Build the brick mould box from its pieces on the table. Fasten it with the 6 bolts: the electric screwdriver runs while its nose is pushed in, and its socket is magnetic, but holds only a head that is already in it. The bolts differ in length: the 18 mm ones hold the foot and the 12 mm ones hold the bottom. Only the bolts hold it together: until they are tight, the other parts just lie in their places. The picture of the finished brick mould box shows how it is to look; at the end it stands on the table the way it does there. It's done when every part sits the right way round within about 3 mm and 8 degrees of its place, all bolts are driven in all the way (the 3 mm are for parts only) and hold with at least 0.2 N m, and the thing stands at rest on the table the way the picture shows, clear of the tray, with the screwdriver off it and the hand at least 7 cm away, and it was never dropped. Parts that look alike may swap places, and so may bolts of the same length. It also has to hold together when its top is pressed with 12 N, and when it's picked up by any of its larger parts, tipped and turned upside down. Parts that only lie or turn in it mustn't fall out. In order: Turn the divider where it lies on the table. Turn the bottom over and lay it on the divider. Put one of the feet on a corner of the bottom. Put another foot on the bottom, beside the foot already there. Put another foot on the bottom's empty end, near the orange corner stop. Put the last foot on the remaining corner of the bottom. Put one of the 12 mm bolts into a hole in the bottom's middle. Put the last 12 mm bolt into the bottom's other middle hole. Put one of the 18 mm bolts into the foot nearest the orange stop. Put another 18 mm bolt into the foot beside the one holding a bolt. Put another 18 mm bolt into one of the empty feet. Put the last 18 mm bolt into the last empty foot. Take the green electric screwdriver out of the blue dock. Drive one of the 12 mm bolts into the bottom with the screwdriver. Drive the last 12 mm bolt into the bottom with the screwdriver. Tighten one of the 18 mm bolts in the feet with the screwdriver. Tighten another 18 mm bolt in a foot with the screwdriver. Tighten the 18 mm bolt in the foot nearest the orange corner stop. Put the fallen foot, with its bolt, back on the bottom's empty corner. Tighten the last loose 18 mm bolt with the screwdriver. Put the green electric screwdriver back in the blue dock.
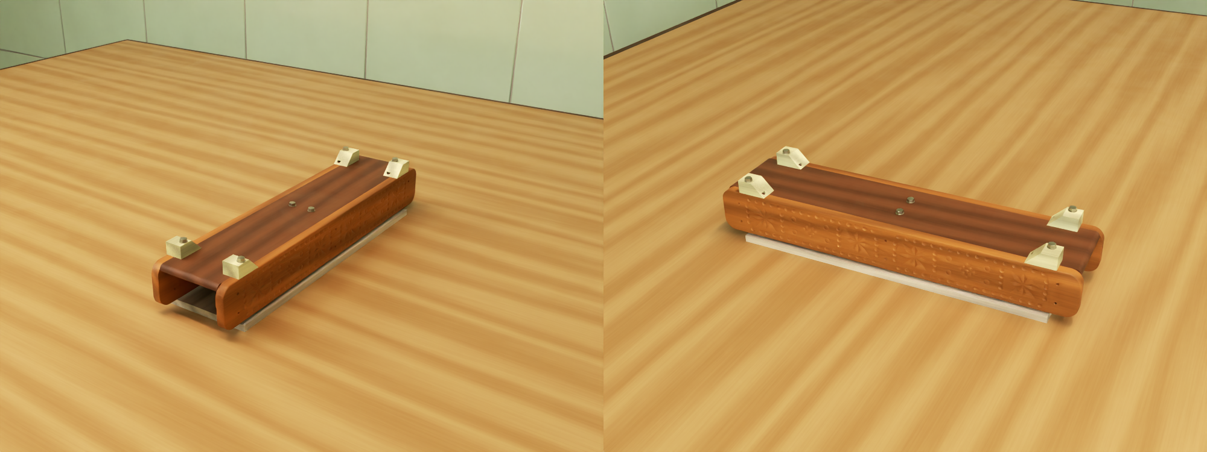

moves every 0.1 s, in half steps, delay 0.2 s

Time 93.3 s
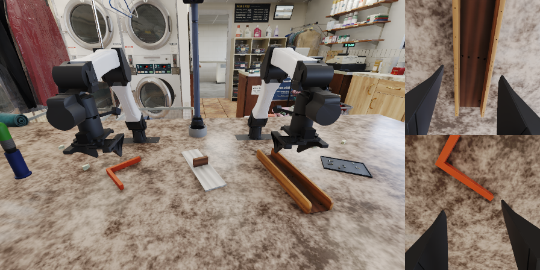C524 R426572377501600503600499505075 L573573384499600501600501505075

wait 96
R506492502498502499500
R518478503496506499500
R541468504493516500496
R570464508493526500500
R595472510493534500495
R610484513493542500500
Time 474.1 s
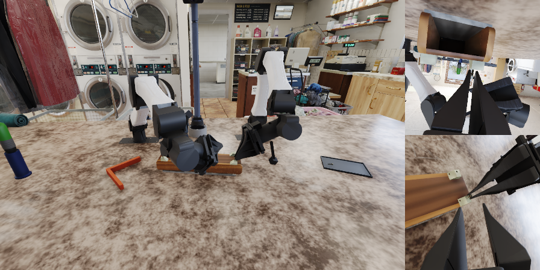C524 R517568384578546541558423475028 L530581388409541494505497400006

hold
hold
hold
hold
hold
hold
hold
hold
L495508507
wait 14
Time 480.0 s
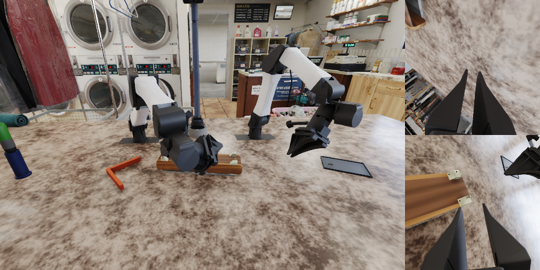C524 R517568384578546541558423475028 L583582391448577464583555499014

L592516515551440497500
L591514517551440497500
L591512517551440497500
L591510517551440497500
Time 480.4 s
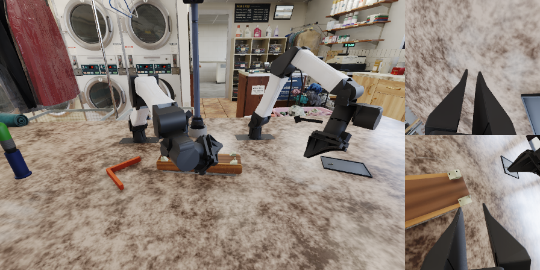C524 R517568384578546541558423475028 L602585394464590475574543552014

L589512516550440498500
L582514516546444498500
L571518518541452497500
L559520517534462497500
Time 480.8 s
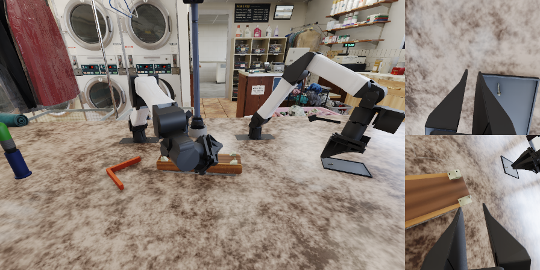C524 R517568384578546541558423475028 L616586397472596490551523583014

L546522515527470497500
L534524511521478498500
L526524508514484498500
L521524505508490499500
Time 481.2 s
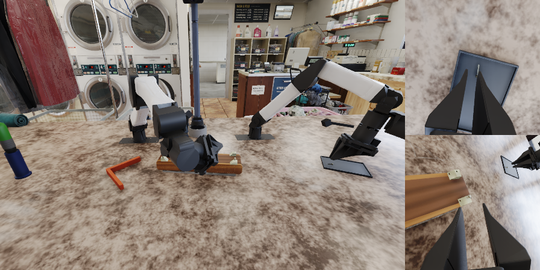C524 R517568384578546541558423475028 L627590399476597504529504596014

L511522505506492499500
L507518505504496501500
L504516505
hold
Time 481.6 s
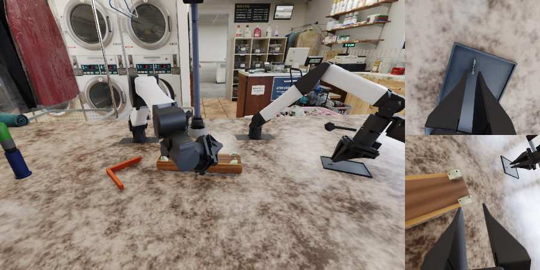C524 R517568384578546541558423475028 L629592400476597506525500597014

hold
hold
hold
hold
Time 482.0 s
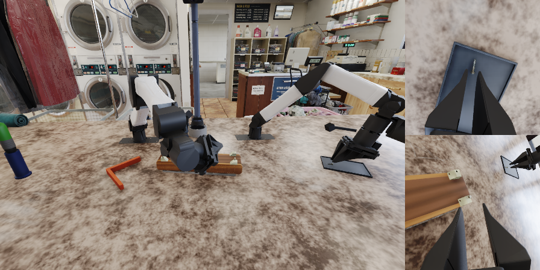C524 R517568384578546541558423475028 L629592400476597506525500597014

hold
hold
hold
hold
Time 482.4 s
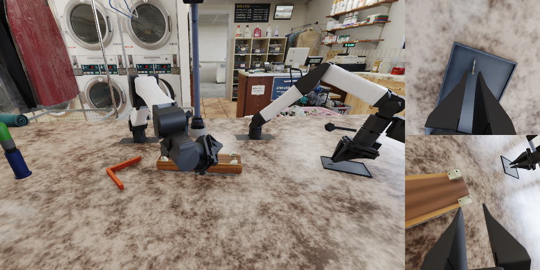C524 R517568384578546541558423475028 L629592400476597506525500597014

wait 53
L504516505504496501500
L505522506
L507528505504496501500
L504530505504496501500
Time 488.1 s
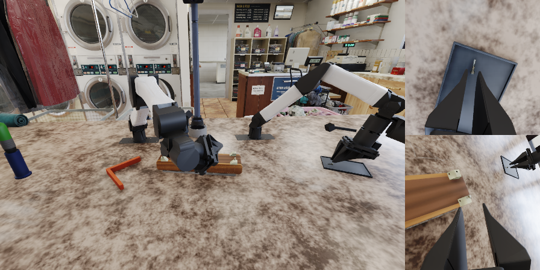C524 R517568384578546541558423475028 L629593400476597506525500597014

L504528505
L501524506
L501520506503496500500
L501518506
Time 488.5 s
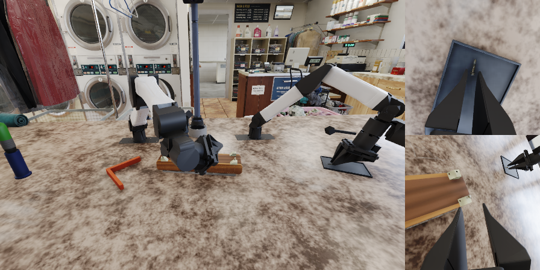C524 R517568384578546541558423475028 L629595400476597507524499597014

L501516506503498502492
L500516507503498502500
hold
hold
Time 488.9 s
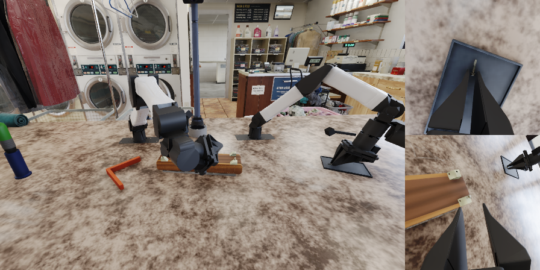C524 R517568384578546541558423475028 L629596400476597506523499597006

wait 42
R504492505497496498500 L496500502500500500500
R506474512485490494500 L490472498497504498500
R513466519474484489500 L475450494489512492500
R519470528463476484500 L450436487477520484500
R524472532458472480500 L423440485466528476500
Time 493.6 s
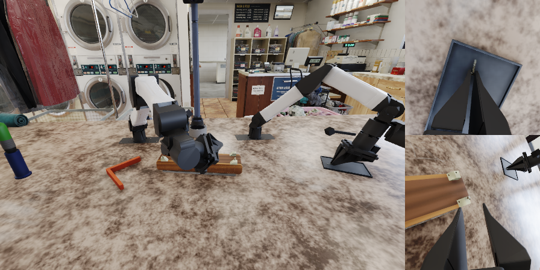C524 R517567385578546542558421479028 L629595400476597506524500597006

R525472527456472479500 L403454489459534471500
R522472520461478483500 L391470499458538469500
R516476516470484487500 L386482506461538468500
R510480510480490491500 L384486512464536468500
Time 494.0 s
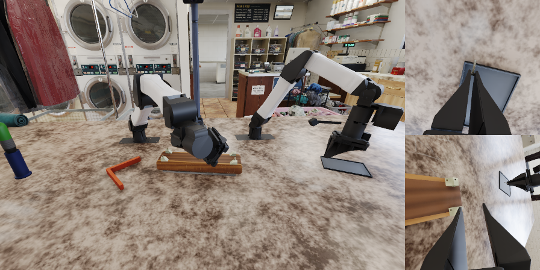C524 R522566390576547544550414505028 L616586398489599491540512591006

L387488512463536469500
L384488509460536470500
R503484500491498496500 L382490505458538469500
L379490506458538466500
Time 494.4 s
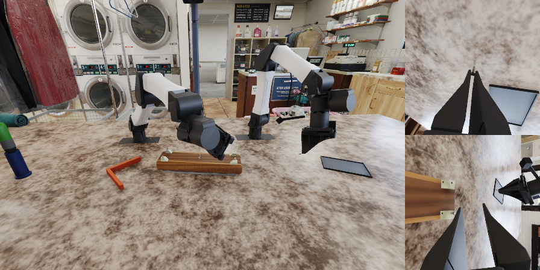C524 R523565392575548545545412517028 L592582398505593464567524570006

L379488509458538466500
L380484511456538469500
L379482509453538472500
L384482505454536475500
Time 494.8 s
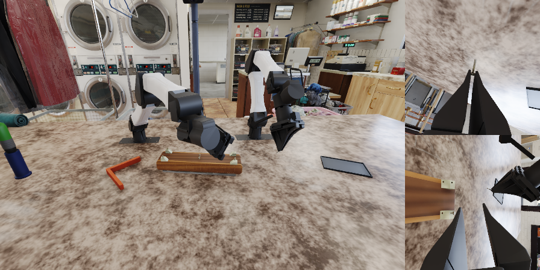C524 R523565392575548545545412518028 L572580399511580441585524547006

L389482505457536475500
L399486508462532478500
L414492511468528480500
L432502511475522483500
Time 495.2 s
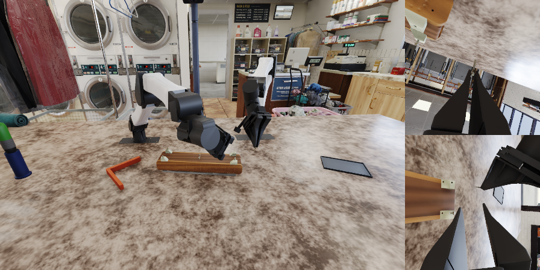C524 R523565392575548545545412518028 L549576399504557418597517517006

L452510510483516486500
L466512510488510489500
L479514510491506491500
L490514508493504493500
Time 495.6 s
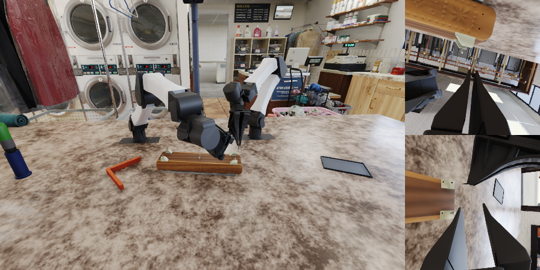C524 R523565392575548545545412518028 L534575401496541409600508499006

L497514505
L499512502
hold
hold
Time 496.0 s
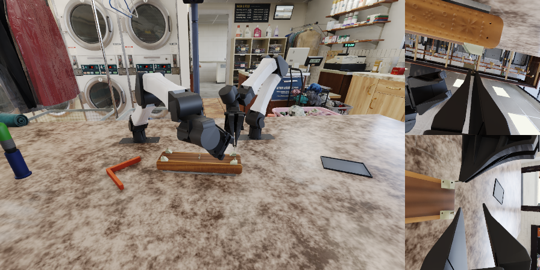C524 R523565392575548545545412518028 L532577403495538408600505496006

hold
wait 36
L503506502498500496500
L503508502
L502508501
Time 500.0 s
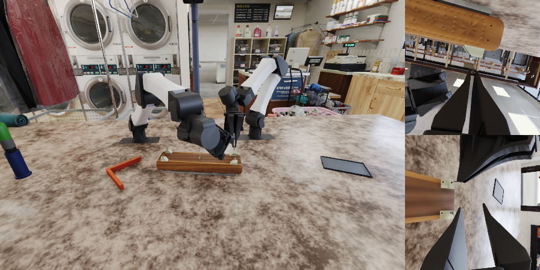C524 R523565392575548545545412518028 L531577402494538408600505496006

L502508501
L502510501
L502512501
R503484500 L502512501
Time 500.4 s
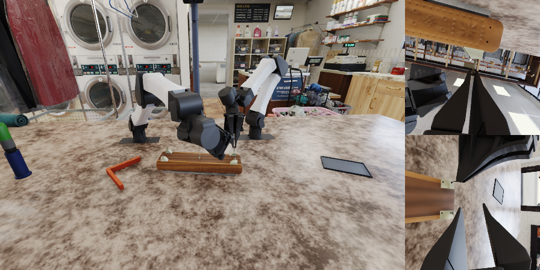C524 R523565392575548545545412518028 L531578403495538408600505496006

L504512501
L505510503500500497500
L505506506500500500500
L504506505
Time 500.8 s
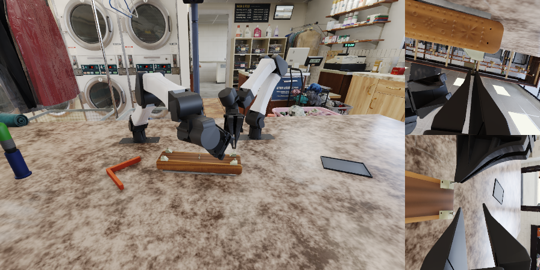C524 R523565392575548545545412518028 L531578402495537407600505496006

L502510501
L501510498
L501508498501500498500
L500506500501500498500
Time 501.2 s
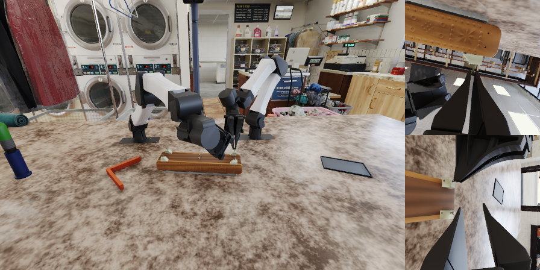C524 R523565392575548545545412518028 L532579403495537407600505496006

hold
hold
hold
hold
